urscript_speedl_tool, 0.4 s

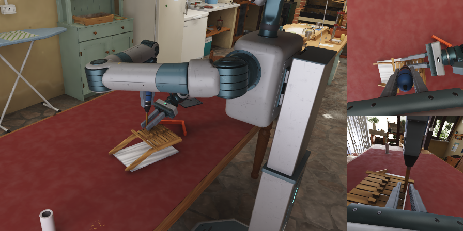R -89 735 1290, -64 40 -66, -71 0 70, 27. L -85 613 1294, -1 100 1, 77 0 64, 36. Camera 1594, 3 46 89, 100 -6 0

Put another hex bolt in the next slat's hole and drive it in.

speedl(in_tool([0.000, 0.000, 0.000, 0.00, 0.00, 0.00]), a=5) # right
rq_move(202) # right
speedl(in_tool([-0.001, -0.001, 0.004, 0.00, 0.00, 0.00]), a=5) # left
rq_move(255) # left
